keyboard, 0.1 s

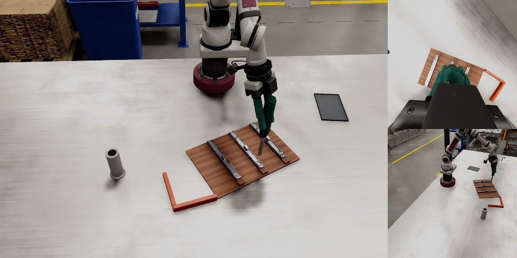R 198 633 642, 24 94 -23, -71 1 -71, 27. Camera 1591, 0 72 70, 100 0 0

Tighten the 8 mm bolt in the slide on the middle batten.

> f2 x27
